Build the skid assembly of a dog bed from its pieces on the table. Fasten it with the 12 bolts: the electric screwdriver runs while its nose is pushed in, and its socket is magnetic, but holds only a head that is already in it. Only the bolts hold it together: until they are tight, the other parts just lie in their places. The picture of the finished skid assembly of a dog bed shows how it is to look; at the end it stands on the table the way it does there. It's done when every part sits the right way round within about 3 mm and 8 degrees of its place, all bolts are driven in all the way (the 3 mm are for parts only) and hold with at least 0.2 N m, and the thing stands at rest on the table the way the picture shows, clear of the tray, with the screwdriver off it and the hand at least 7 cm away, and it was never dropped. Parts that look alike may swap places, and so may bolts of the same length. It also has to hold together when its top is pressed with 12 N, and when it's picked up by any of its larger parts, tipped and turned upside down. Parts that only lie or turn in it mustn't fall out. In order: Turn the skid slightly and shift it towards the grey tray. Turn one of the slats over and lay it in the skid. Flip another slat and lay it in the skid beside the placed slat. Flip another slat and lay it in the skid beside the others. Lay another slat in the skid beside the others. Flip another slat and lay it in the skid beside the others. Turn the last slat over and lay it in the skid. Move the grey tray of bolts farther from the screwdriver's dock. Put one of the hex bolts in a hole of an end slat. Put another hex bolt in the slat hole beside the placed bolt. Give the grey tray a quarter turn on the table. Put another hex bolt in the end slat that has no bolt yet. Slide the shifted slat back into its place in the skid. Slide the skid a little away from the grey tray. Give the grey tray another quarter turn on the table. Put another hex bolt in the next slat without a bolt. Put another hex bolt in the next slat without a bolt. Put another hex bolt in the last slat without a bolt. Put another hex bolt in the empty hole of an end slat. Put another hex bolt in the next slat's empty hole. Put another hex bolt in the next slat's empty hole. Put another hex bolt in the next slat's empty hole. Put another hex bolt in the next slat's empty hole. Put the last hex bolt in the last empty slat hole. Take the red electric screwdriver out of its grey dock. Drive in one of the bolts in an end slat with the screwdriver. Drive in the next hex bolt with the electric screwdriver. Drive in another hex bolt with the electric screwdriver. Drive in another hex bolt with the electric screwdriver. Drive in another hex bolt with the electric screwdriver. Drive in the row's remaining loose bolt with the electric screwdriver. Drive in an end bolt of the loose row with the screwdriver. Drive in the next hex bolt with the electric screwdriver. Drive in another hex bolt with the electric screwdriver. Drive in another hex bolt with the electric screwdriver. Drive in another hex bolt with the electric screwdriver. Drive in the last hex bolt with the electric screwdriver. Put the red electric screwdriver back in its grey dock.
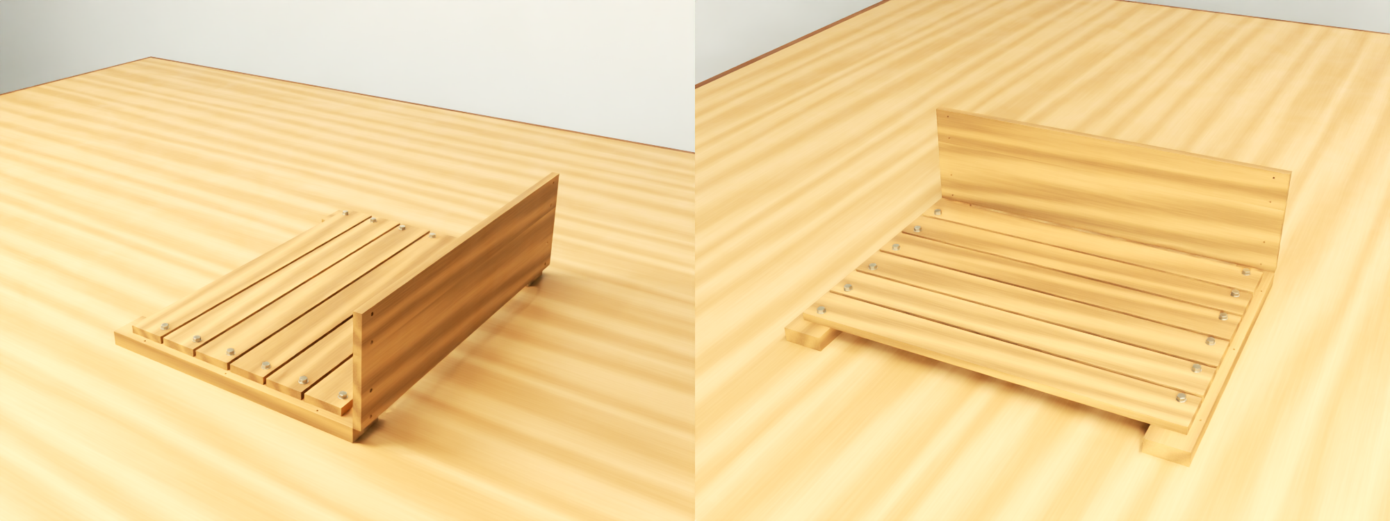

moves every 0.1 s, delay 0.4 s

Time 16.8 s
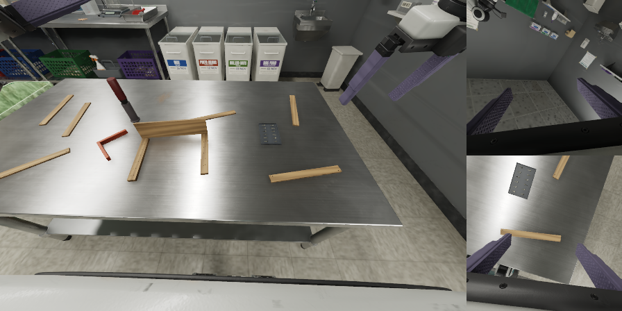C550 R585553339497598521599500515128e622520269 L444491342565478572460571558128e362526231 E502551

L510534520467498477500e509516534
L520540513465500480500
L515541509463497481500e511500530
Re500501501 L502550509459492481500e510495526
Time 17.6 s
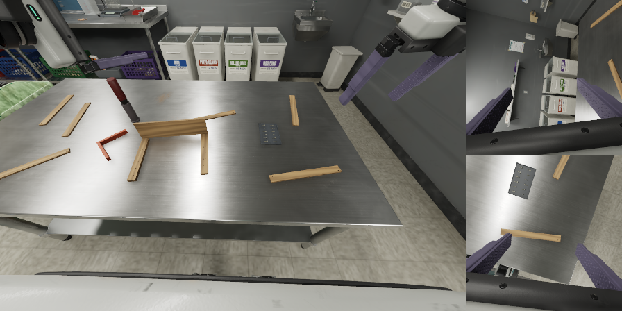C550 R585554339497598521599500515128e622521269 L440524367547527584527586457128e368542259 E502551

L487529486469479493500e509484517
L486523483472479496500e509484516
L486517481475480497500e509484513
Re498502501 L485512480477480499500e508484511
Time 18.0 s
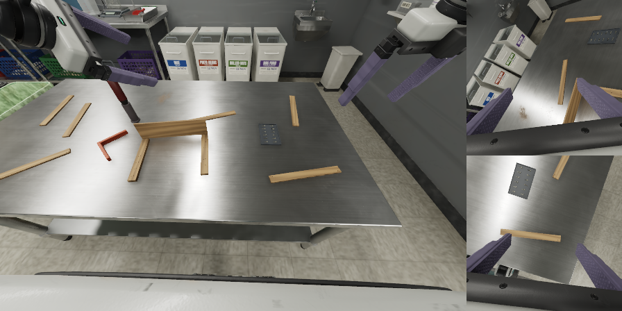C550 R585555339497598521599500515128e622522269 L434545366538563568559541430128e372537268 E502551

L485508480480481501500
L486503481483483502500e508487508
Re498499501 L488500483486485502500
L489498484489487502500
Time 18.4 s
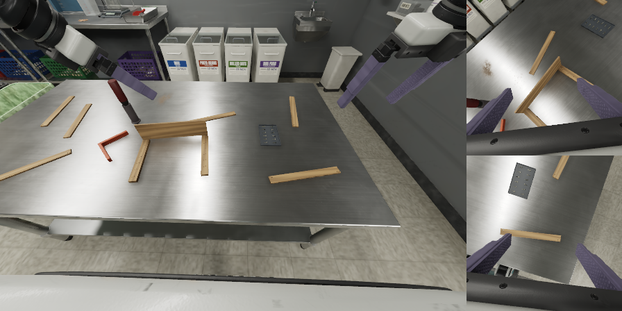C550 R585557339497598522599500515128e623523269 L429557358525585546581508442128e376532273 E502551

L491498487491489502500e504489503
L493499490493491502500
L495498493495494502500
L497498495497496501500
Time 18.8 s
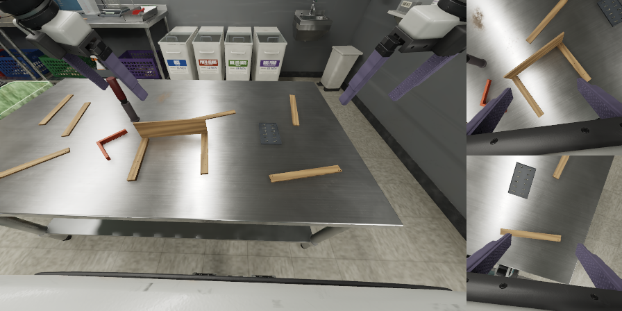C550 R585553339497598521599500515128e622520269 L423554349513595529593499464128e379523276 E502551

L498499498
L499500499499500500500
hold
hold
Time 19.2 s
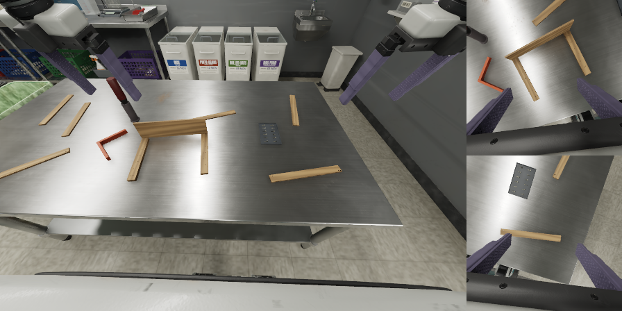C550 R585553339497598521599500515128e622520269 L420553344507598521597498476128e380521277 E502551

hold
hold
R500501500 L500501501
R500506500 L500507501
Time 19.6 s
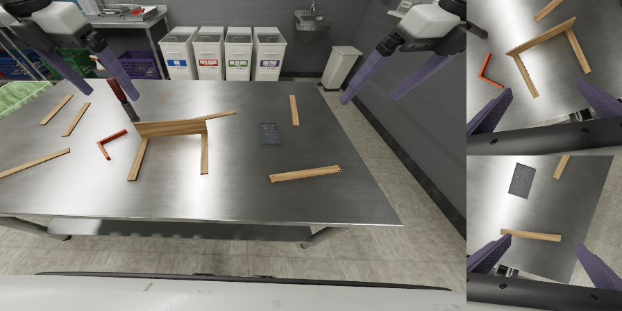C550 R585553339497598521599500515128e622520269 L420553344507598520597498477128e380521277 E502551

R500514500e500514501 L500515500e499513499
R500522500e499523501 L500522500e500522499
R499526500e498527501 L500525500e501527500
R499525500e499526501 L500525500e501527500
R500524500e498524500 L500523500e501524499
R500519500e498519500 L500518500e501518499
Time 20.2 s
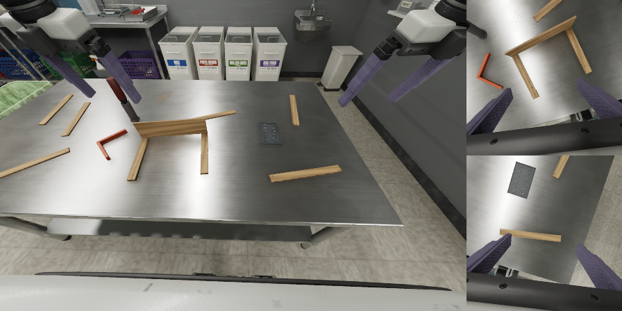C550 R586555339497598521599500515128e622523269 L420555344507598520597498477128e380523277 E502551

R500510500 L500510500
hold
hold
hold
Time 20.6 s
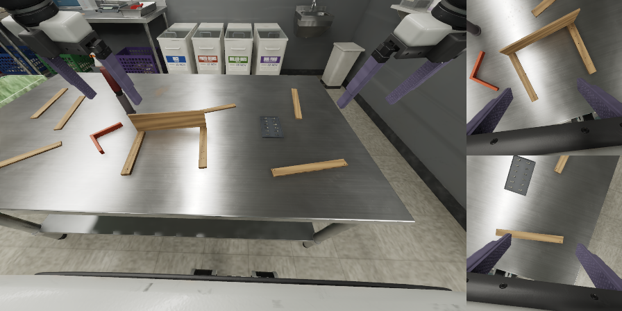C550 R585556339497598521599500515128e622524269 L420555344507598520597498477128e380523277 E502551

hold
hold
hold
hold
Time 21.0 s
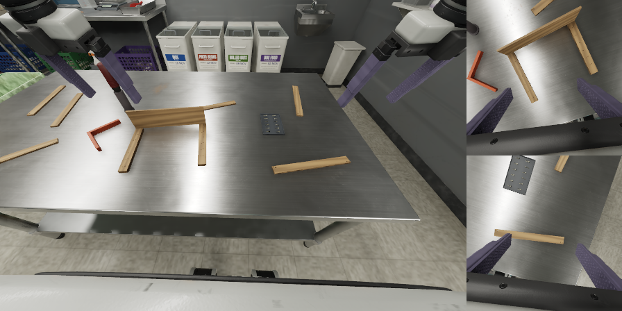C550 R585555339497598521599500515128e622522269 L420555344507598520597498477128e380522277 E502551

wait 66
R499500501 L499500499 B500500504
R496500503500499500500 L496500497500499500500 B500500511
R491500506500497500500 L490500494500498500500 B500500518
R487500508500497500500 L487500492500497500500 B500500525
R486500509500497500500 L486500491500497500500 B500500533
R485500509500497499500 L486500491500497500500 B500500540
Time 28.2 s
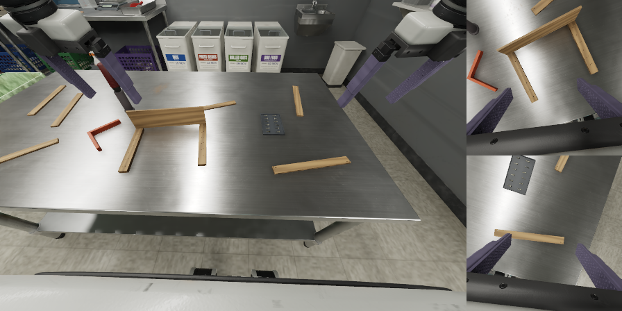C550 R585555340497598521599500515128e621522270 L419555344506598520597498477128e378522275 E502551

R485500509500497499500 L486501491500497500500 B500500546
R486499508500497500500 L486501491500497500500 B500500552
R487500507500497500500 L487500491500497500500 B500500558
R488500507501498500500 L489500492500497500500 B500500563
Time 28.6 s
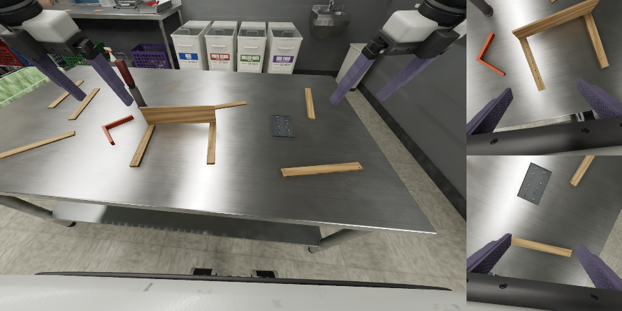C550 R579555343496598521598500520128e617521276 L414555340505598520598499481128e374523269 E502551

R489500506501498500500 L490500492500498500500 B500500567
R490500505500498500500 L491500493500498500500 B500500571
R490500505500498500500 L492500494499498500500 B500500575
R491500504500498500500 L492500494499498500500 B500500578
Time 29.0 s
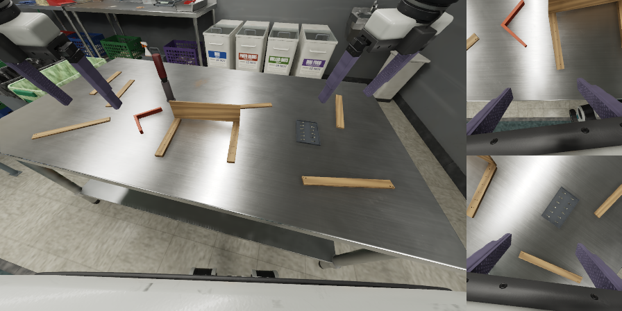C550 R573555347495598520597500524128e612521281 L408555336504598521599499486128e371524264 E502551

R493499503 L493499495 B500500579
R495499502501499500500 L495499496500499500500 B500500580
R497500502501499500500 L497500497 B500500581
R498500501 L498500498 B500500582
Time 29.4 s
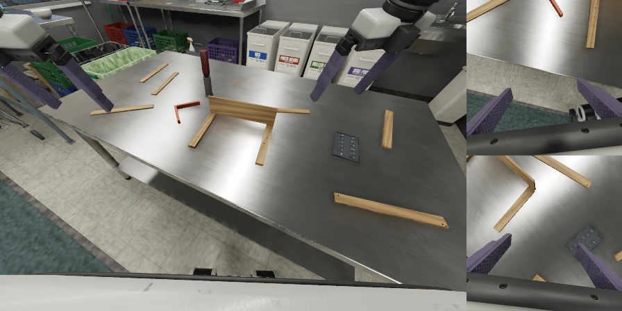C550 R569555349494598520596500527128e609520285 L404555333504598521599498489128e369525260 E502551

R498500501 B500500581
R500500500 B500500579
R503500499 L502500502 B500500577
R504500498 L504500503 B500500574
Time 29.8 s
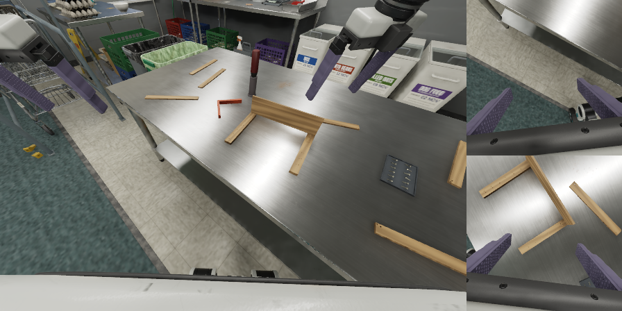C550 R567555350494598520596500528128e607520286 L402555332504598521600498490128e368525258 E502551

R505500497500501500500 L505500503500501500500 B500500571
R507500496500502500500 L506500504 B500500567
R508500496 L507500505500502500500 B500500562
R509500496500502500500 L508500507 B500500557
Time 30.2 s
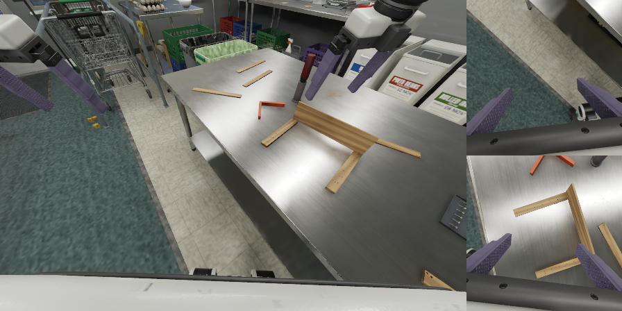C550 R567555350494598520596500528128e608520285 L402555332504598521600498490128e369525259 E502551

R510500495500502500500 L509500507500502500500 B500500551
R511500494501502500500 L510500507500503500500 B500500545
R512500493500503500500 L512500508500503501500 B500500538
R514500493500503500500e509498490 L513500509500502501500 B500500532
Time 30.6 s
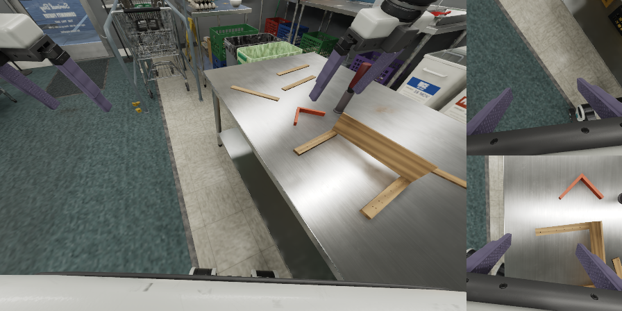C550 R570555348495598520596500526128e611521282 L405555334504598521599498488128e371525263 E502551

R514500492500503500500 L513500509500503500500 B500500525
R514500491500503501500 L513499509500503500500 B500500517
R515500491500503501500 L515499509500503500500e507495510 B500500509
R516500491500503500500 L515500510500503500500 B502500503
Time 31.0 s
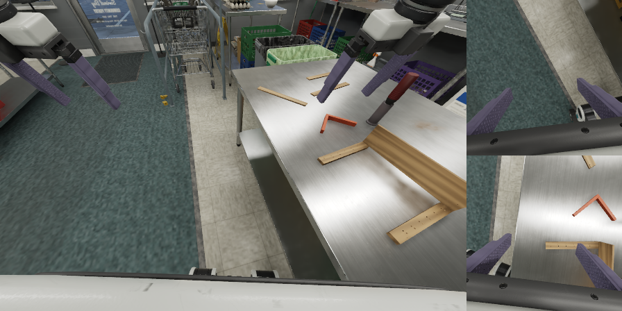C550 R575555346496598521597500522128e616521277 L410555338505598521599499484128e374524269 E502551

R513500492500503500500 L513500508500503500500 B511500500
R509501495 L509501506500502500500 B524500500
R505502499499501500500 L505502506 B538500500
R502501500 L503502504500501500500 B548500500
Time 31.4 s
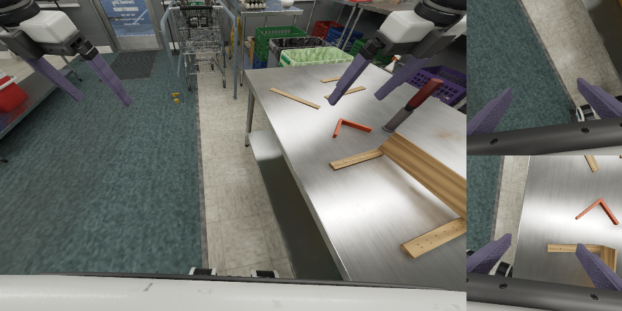C550 R582556342496598521598500518128e621522271 L416556342506598520598498480128e378523275 E502551

B555500500
L500500500 B559500501
B558500501
B553500500
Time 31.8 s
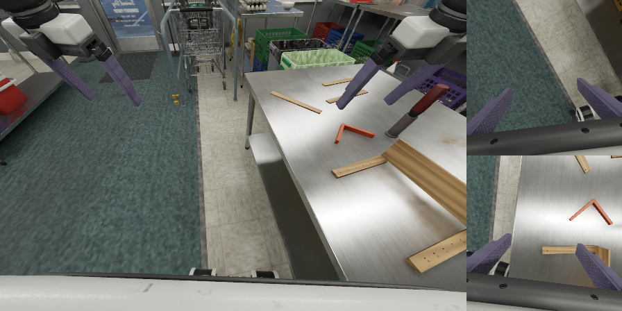C550 R585556339497598521599500515128e623523272 L420556344506598520597499477128e380523280 E502551

B545500500
B535500500
B522500500
B509500499
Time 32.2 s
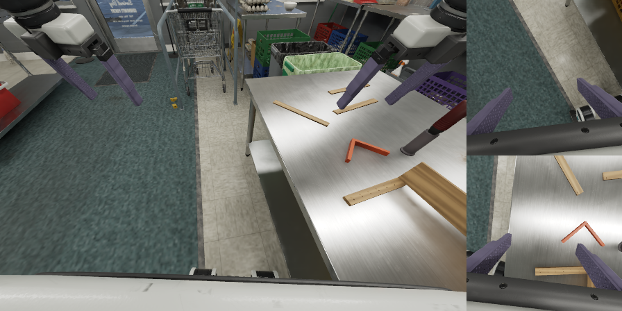C550 R585556339497598521599500515128e622523271 L420557344506598520597499477128e380523279 E502551

R502499497501501500500 L502499499 B501500493
R508499493501502500500 L508499503501501500500 B498500481
R516501489500504500500 L517500510500504500500 B499500467
R522501485500505500500 L524500513500505500500 B500500455
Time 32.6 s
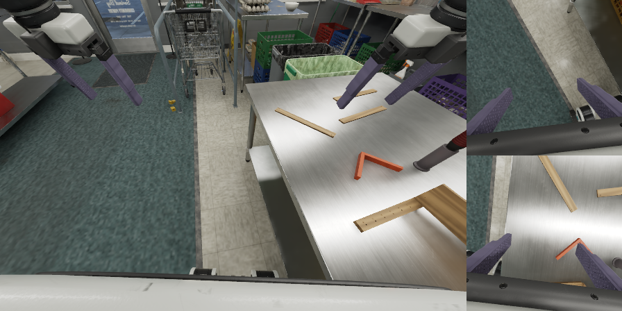C551 R585556339497598521599500515128e622523268 L420557344506598520597499477128e380523277 E502551

R523500483500505500500 L526500513500505500500 B501500445
R521500483500505500500 L523500511500505500500 B501500437
R517500486500504500500 L520500510500504500500 B501500431
R513500489499503500500 L516500508501503500500 B500500428
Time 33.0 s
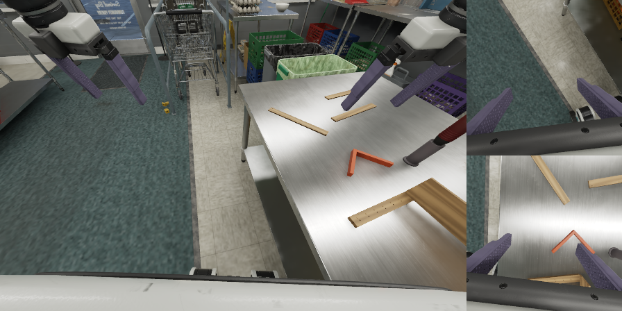C550 R590556336498598521599500511128e627524261 L425556347507598520596498473128e385523284 E502551

R509500492499502500500 L510499505501502500500 B500500427
R504499496500501500500 L505499502e503496501 B500500429
R499500500500500500500 L499500500 B500500434
R495500504500499500500 L493500497500499500500 B500500442
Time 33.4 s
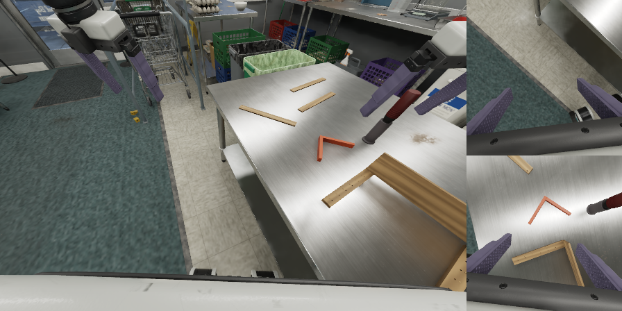C550 R598556329500598522600500504128e631525253 L434557352509598519594498466128e392522290 E502551

R490499508500498500500 L488500494500498500500 B500500451
R485500512499496500500 L483500492500497500500 B500500462
R482500515499495500500 L479501491500496500500 B500500474
R479500517500495499500 L476500489500495500500 B500500487
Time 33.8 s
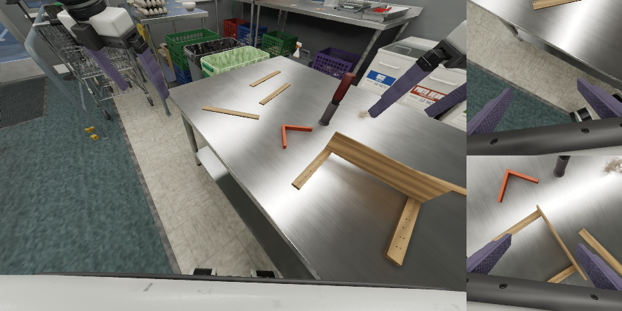C550 R600555328499598522600500503128e631525254 L436555353509598519594498465128e391520289 E502551

R477500517501495499500 L475500487500494500500
R479500514500496500500 L477500487500495500500
R486500510500497500500 L485500491500497500500
R494500505 L494500496
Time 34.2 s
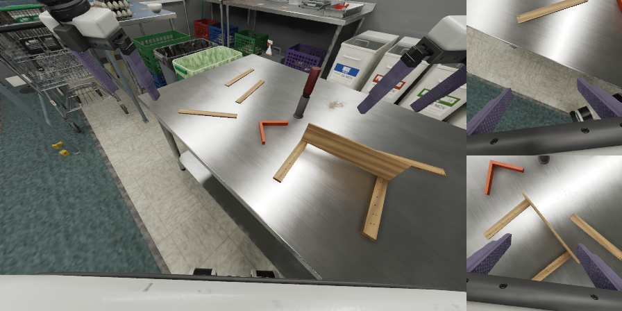C550 R593555334498598521600500509128e626524264 L428556349507598519596499471128e384522282 E502551

L498500499
hold
R500500500
hold
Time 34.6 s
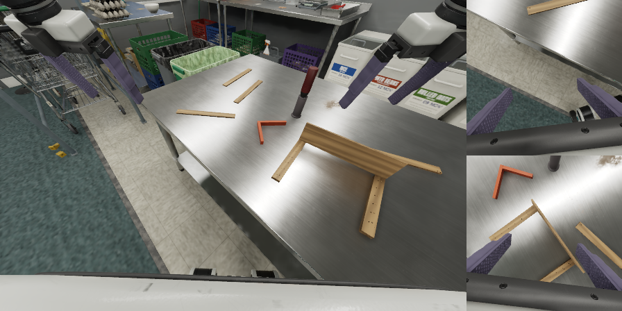C550 R586555339497598521599500515128e622523270 L420555344506598520597499476128e380523277 E502551

hold
L500500500
hold
hold
hold
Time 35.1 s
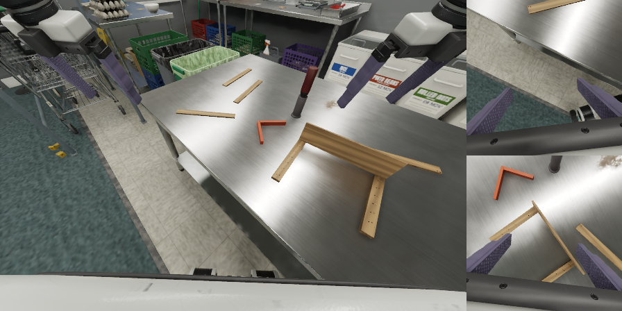C550 R585555339497598521599500515128e622523270 L420555344506598520597499476128e380523277 E502551

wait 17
R501499500499498500460
R502497500499495500460
R506498501498490499460
R511502502495483498500
R515512503494478498500e498496502
R518523503494475497460
R520532503494474496460
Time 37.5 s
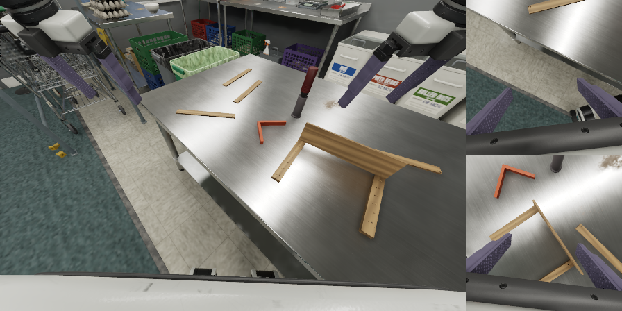C550 R586555339496598520598500521128e622523270 L420555344506598520597499476128e380523277 E502551

R519540503494474495460
R516541503496478496462
R513539502497483497500e501510500
R509532501498489497500
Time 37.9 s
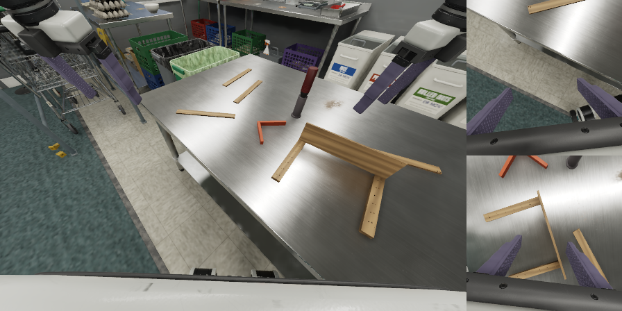C550 R594562341495599509585500553087e621524272 L420556344506598520597499476128e380523277 E502551

R504521502499494498500
R502511501
R501505500500499500500
hold
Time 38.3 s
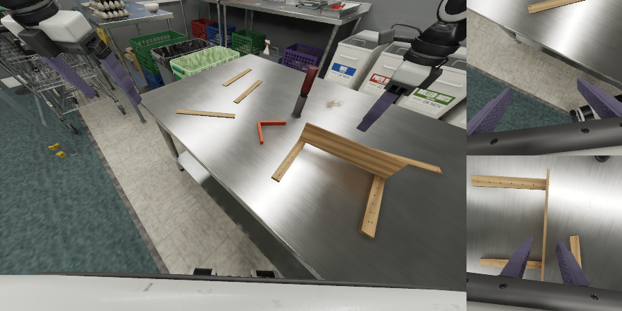C550 R601579342499600500565501576039e621528272 L419555344506598520597499476128e380523277 E502551

hold
hold
hold
hold
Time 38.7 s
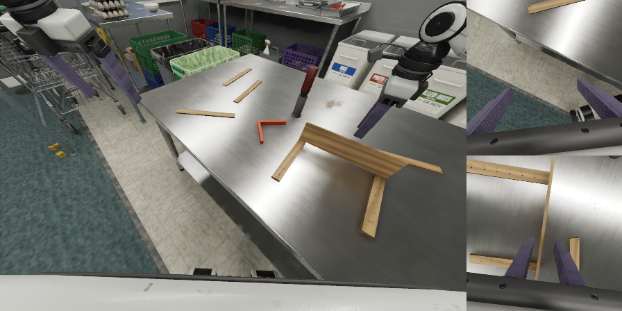C550 R601583342499600500562500579039e621530272 L420555344506598520597499476128e380523277 E502551

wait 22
R499503500
R499508500
R499513499
R498517498
R498520499
R498520500
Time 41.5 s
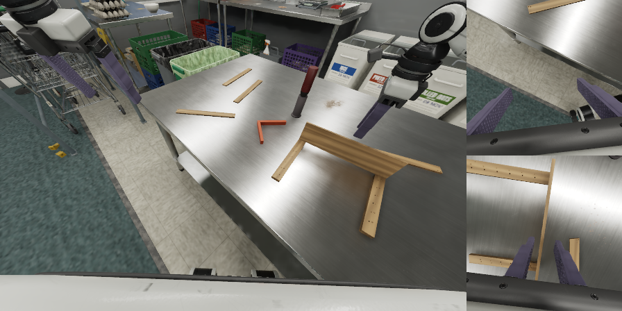C550 R601584342499600500562500579039e621530272 L420555344506598520597499476128e380523277 E502551

R499518500
R500515500
R500511500
R500507500
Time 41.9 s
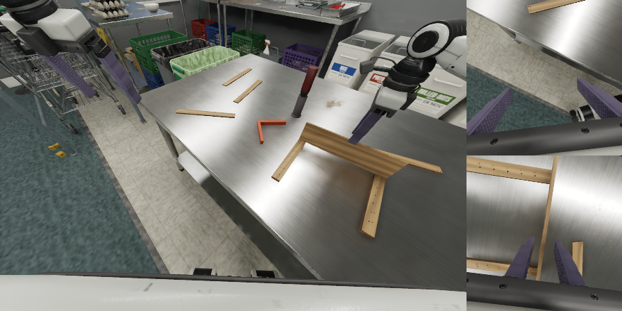C550 R600592342500600500562500579039e621534272 L420555344506598520597499476128e380523277 E502551

hold
hold
R500500500501500500461
hold
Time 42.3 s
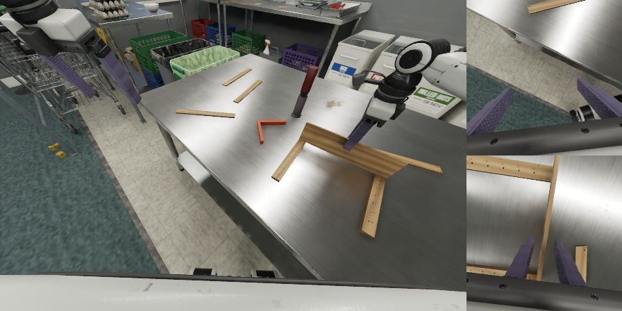C550 R600598342500600500562500579039e621536271 L420555344506598520597499476128e380523277 E502551

hold
hold
hold
hold
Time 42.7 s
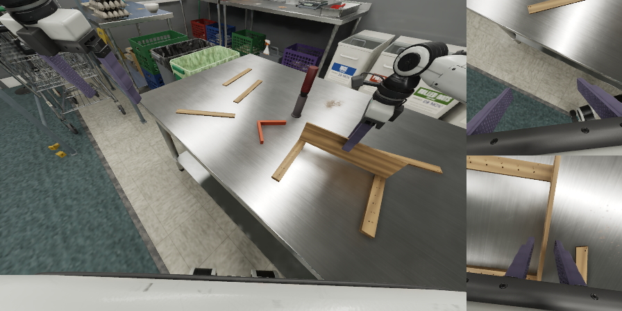C550 R600598342500600501562500579039e622536271 L420555344506598520597499476128e380523277 E502551

hold
hold
hold
hold
hold
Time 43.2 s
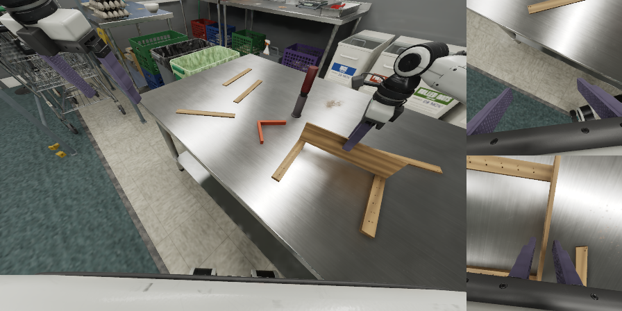C550 R600598342500600501562500579011e622536271 L420555344506598520597499476128e380523277 E502551

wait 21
R500498500
R500496501
R499492499500498500500
R498489495499495500500
R495488487499491500500
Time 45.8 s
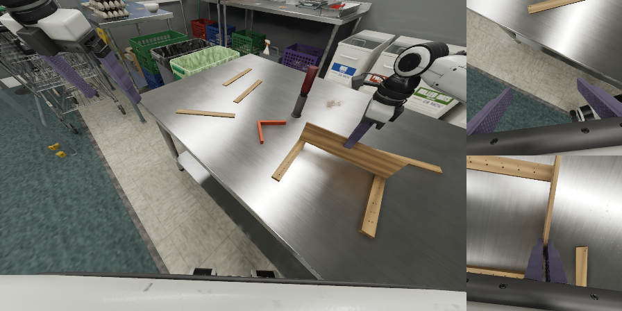C550 R600598342500600501562500579006e622536271 L420555344506598520597499476128e380523277 E502551

R492489479499485501500e509494487
R490493472499480501500
R488499468499478501500
R489505471499481501500
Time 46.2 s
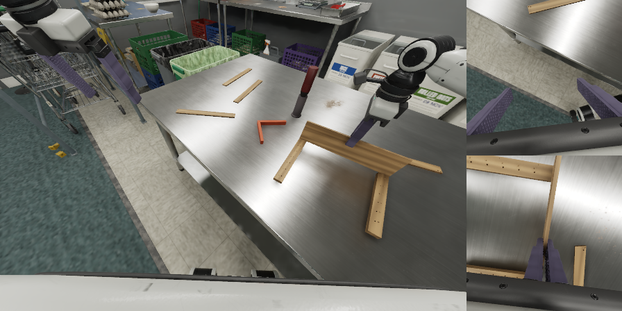C550 R599594339500600501555499583006e623534269 L420555344506598520597499476128e380523277 E502551

R492508479499486501500
R495510488499492500500
R497509494
R499507498
